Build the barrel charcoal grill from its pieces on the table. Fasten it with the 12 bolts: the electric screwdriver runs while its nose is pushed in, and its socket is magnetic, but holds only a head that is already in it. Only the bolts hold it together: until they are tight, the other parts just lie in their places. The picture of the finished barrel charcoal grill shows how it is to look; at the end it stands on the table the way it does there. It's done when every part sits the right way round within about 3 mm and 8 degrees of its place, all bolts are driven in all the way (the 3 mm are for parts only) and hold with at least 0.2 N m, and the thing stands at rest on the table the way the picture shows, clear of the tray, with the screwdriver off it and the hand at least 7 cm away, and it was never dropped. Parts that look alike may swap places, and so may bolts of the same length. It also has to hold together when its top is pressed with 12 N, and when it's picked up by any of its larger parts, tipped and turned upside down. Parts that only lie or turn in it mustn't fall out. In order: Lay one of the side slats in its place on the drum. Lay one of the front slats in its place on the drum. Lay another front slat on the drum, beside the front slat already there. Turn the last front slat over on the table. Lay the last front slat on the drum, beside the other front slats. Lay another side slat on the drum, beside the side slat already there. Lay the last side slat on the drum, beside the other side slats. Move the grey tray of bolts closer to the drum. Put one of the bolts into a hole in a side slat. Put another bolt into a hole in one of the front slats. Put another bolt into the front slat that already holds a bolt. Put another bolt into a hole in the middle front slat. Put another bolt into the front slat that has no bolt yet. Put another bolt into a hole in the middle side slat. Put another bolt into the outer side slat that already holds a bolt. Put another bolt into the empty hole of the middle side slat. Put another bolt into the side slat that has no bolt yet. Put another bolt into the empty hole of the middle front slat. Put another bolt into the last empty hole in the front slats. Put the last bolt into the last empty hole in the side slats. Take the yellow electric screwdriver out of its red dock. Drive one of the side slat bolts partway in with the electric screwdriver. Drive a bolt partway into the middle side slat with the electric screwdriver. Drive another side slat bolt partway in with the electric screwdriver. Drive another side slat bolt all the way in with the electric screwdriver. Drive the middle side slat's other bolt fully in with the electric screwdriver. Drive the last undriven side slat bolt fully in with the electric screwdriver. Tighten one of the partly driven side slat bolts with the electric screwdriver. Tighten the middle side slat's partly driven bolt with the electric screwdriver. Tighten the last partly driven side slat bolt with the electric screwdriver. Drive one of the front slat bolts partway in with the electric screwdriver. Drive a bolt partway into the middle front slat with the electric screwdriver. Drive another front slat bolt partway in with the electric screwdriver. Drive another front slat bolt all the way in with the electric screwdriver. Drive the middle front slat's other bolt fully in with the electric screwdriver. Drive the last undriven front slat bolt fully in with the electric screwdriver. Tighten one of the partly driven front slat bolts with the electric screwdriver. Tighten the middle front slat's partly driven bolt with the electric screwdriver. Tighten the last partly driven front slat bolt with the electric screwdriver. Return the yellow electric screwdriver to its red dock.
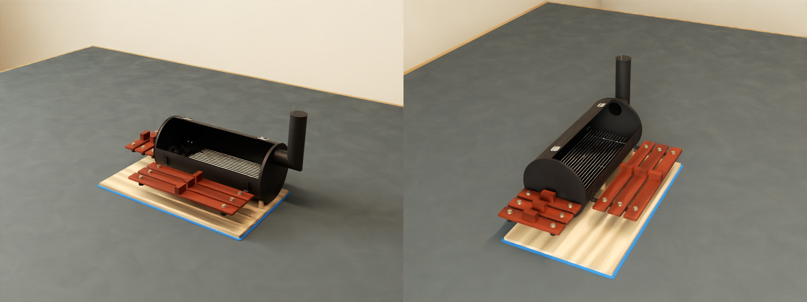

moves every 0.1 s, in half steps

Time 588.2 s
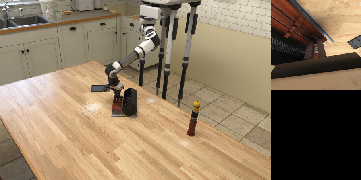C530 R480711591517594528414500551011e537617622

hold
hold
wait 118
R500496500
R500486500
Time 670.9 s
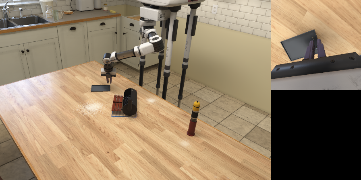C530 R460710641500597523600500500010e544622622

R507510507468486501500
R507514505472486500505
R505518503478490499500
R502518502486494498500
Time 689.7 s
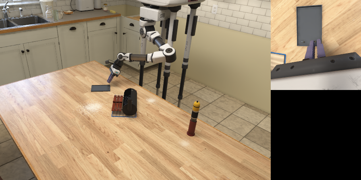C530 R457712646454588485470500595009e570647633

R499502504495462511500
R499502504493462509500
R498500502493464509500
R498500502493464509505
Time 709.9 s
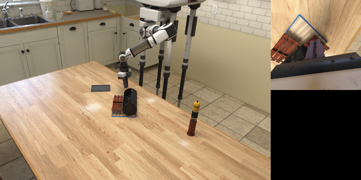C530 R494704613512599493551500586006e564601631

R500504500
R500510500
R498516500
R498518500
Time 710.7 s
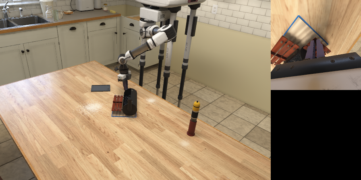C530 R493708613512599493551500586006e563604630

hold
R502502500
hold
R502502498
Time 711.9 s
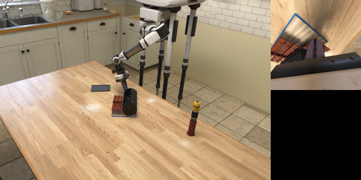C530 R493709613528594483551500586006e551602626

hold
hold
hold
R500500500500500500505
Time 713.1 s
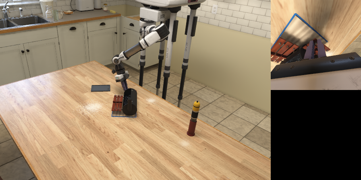C530 R493709613528594483551500586011e551602626

hold
hold
hold
hold
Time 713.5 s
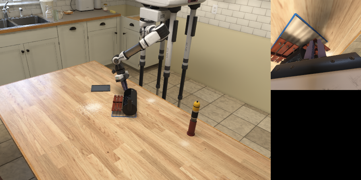C530 R493709613528594483551500586011e551602627

hold
hold
hold
hold
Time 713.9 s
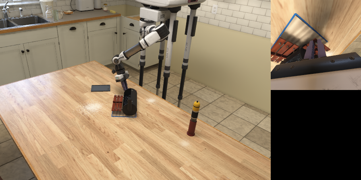C530 R493709613528594483551500586011e551602626

hold
hold
hold
hold
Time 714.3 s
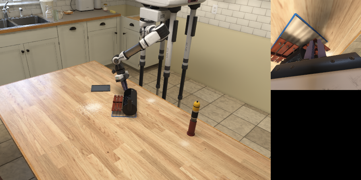C530 R493709613528594483551500586011e551602627

hold
hold
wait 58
R500494500
R500484500e510502501
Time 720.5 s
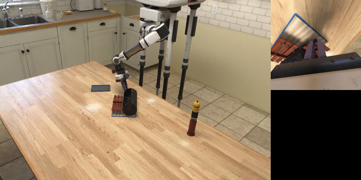C530 R493709613528594483551500586011e551602627

R494478503503506504500e527512502
R487482506508516511500e541518506
R481488507512522516500
R477492507515526520500
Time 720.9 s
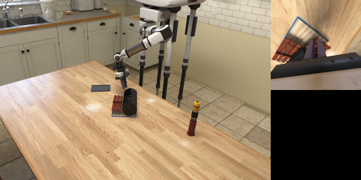C530 R492706614522596484557500582011e558605628

R475496510517526520500
R475500512517526520500
R473500510519528518500
R473500510521528517500
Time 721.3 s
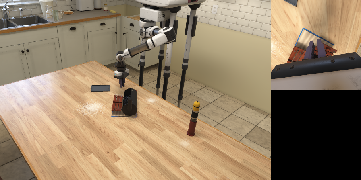C530 R486705616504600495574500567011e564608629

R471498510521526517500
R473500510520526515500
R473500510520528513500
R473500512522528513500
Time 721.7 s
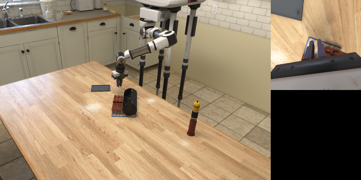C530 R480705618494599511586500551011e566615629

R473502512524526511500
R471502512524526511500
R471500512524528511500
R471502512525528509500
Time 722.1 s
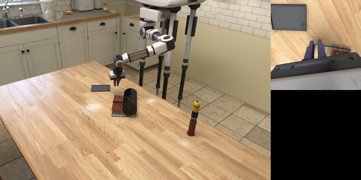C530 R474705621490595530595500533011e563624627

R473502510525526507500
R473504510525526505500
R473504510525528505500
R471504510525528503500
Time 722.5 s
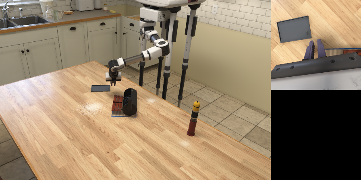C530 R469705623493588546599500516011e554632624

R473504510524526501500
R473506510524526501500e428518492
R473510510526528498500
R473512510524528497500
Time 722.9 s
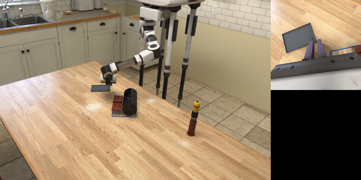C530 R462706625505576564600500493011e539637622

R475518510524526497500
R477520507523526495500
R481526509520522495500
R487532508514514496500
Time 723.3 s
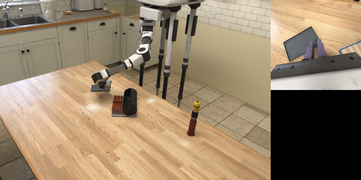C530 R457711627520564574597500474011e521644624

R494528503508508497500
R498514500
R500504500
hold
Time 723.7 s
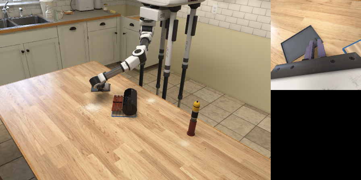C530 R456714627523561576596500471011e516647626

R500500500
hold
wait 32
R500502502500496500500
R501504508500486500500
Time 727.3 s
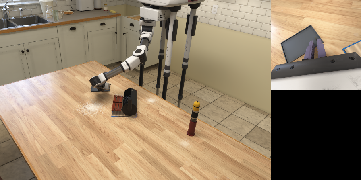C530 R456715627522561576596500472011e516647626

R504508512500478500500
R504510514500470502500
R504510516500468500500
R504510516500468500500
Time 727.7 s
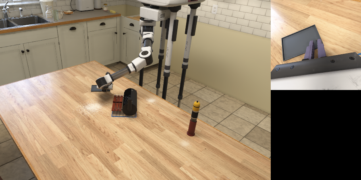C530 R457717631505561579600500494011e527649625

R504510512500476500500
R503512506500488500500
R501512504
R500510502
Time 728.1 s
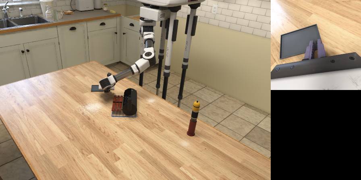C530 R457719632498562579600500503011e533651625

R500506502
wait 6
R502502502
R504502501500500500497
hold
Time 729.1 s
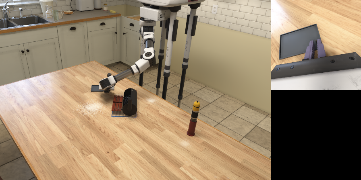C530 R457719632498562579600500502011e534652625

hold
hold
R500502502500500500497
hold
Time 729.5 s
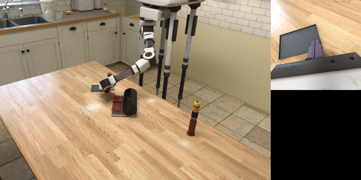C530 R458719632498561579600500502000e534652625

hold
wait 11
R500502500500500500511
hold
hold
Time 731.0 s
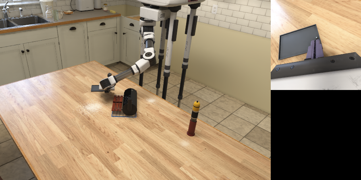C530 R458719632498561579600500503009e534652625

hold
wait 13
R502500500
R504492499
R503480495e505482493
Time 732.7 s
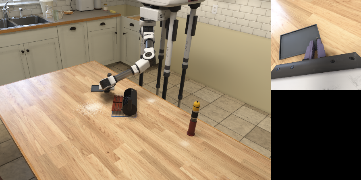C530 R458719632498561579600500503010e534652625

R503464479
R503462465
R499484468
R499506478
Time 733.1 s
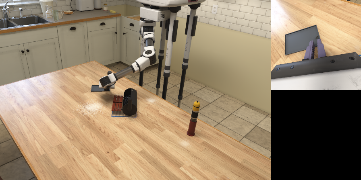C530 R458713627498561579600500503011e533648624

hold
hold
hold
hold
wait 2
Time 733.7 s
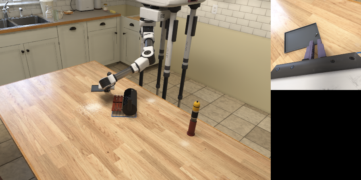C530 R458714626498561579600500502011e532648624

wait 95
R500498498
R500488498
R500480500496498501500
R503480508482498499500
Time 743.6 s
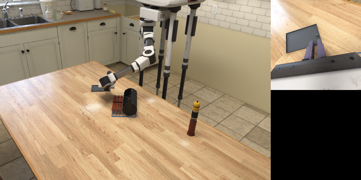C530 R458712626497563577600500503011e533647624

R508484513467496499503
R508488517462496499500
R508494517462496499500
R508498517462496499496
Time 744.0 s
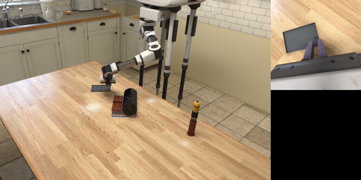C530 R460710629497582557600500506014e543637623

R509500519461496497500
R511500519461498497500
R511502519461498497497
R510504517461496497500
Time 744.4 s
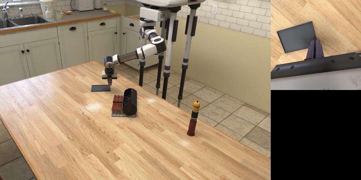C530 R462710633498595531600500508003e548626623

R508506517461496497500
R508508515463496497500
R508514515465496497500
R506520511473498498500
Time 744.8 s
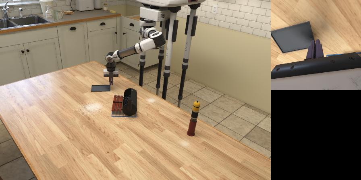C530 R464713637499600504599500511003e546616623

R501522506484500498500
R500514502
hold
hold
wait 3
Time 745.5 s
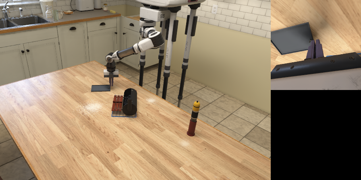C530 R464715637500600500599500511003e543615623

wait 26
R500502500
R500508500
R500516500
R500522500
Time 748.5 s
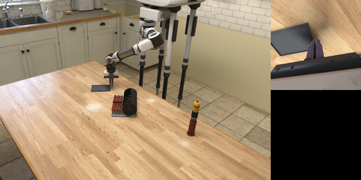C530 R464717637500600500599500511003e543616622

R500522500
R498516500
R496510499
R492504499
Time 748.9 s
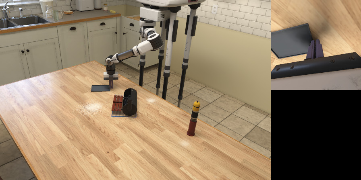C530 R463720637500600500599500511003e541618622

R490500499
R490500499
R492500499
R492500499
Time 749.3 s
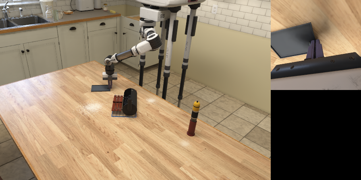C530 R461720637500600500599500511003e540619622

R490500499
R492500499
R494498499
R498490500
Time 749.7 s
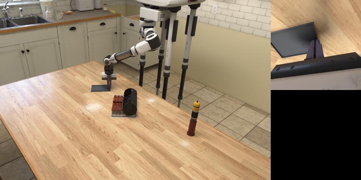C530 R460720637500600500599500511003e538619622

R502480500
R504474499
R506476501
R504482501
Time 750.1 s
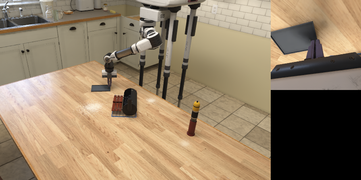C530 R461715637500600500599500511003e540616622

R502488500
R500494500
hold
R500500500
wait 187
R500498500
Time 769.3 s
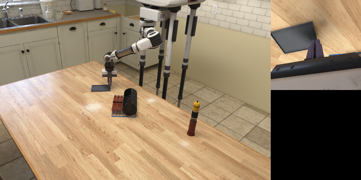C530 R461714637500600500599500511003e540615622

R500488500
R500478500500498500500
R500480500504486501500
R500488502508470501500
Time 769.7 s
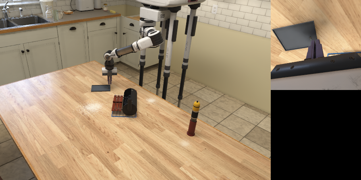C530 R461710637499600502598500518003e542613623

R498494502510464503500
R496496503510462503500
R496498501510462503500
R498500500509462505500
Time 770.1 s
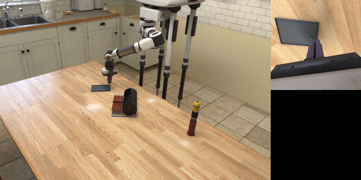C530 R460710637496600509590500545003e544615623

R498500502509462507500
R499498504509462507505
R496498503509462507500
R496500501507464507500
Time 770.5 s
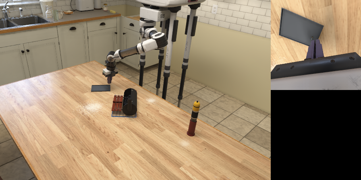C530 R460709638488598513574500568003e549617623

R496500503507464507500
R498500502507462507500
R498498502507462509500
R498500502505464509500
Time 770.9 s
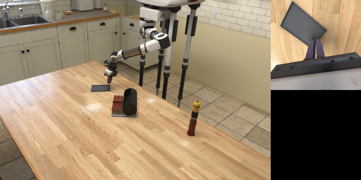C530 R459709638478597513552500585006e555619624

R496500503505464509500
R496500503505462509500
R498500502503462510500
R498500502503462510503
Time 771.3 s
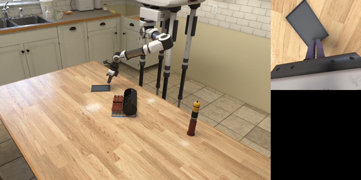C530 R459709639470595509530500595006e560620626

R496500503503462510500
R496500503501462510500
R498500502500464512500
R498500502500464512500
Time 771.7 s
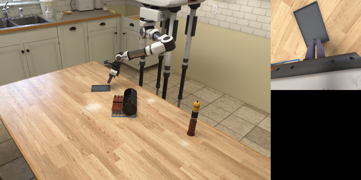C530 R458709639460592499499500600008e565623627

R498500502499462510500
R496500503499462510500
R496500503497462510500
R498500502497462510500
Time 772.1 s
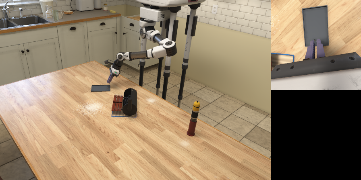C530 R457709640455588486472500596008e569632629

R498500502497462510505
R496502503495462509503
R496502503495462509500
R496502503495462509500
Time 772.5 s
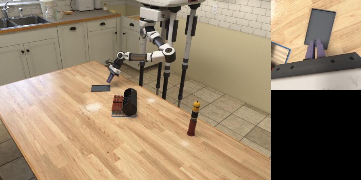C530 R457709640455585471446500584012e569645632

R498500502493462509500
R498502502493464507500
R496502503493464507500
R496502503491462507500
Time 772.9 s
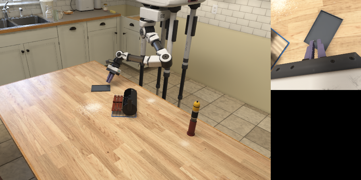C530 R456710640459581458428500569011e565657633

R496502503491462507500
R498502502491462505500e445528494
R498502502491462505500e431502482
R496502501490462503500e422486475
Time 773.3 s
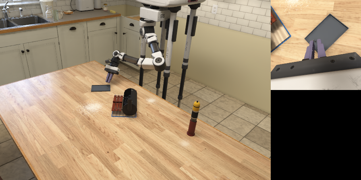C530 R456710641470576442411500546011e553663632

R496502503490462503500e416486478
R498504502490462503500e415486482
R498504502490462501500e413486486
R496502503490462501500e412484492
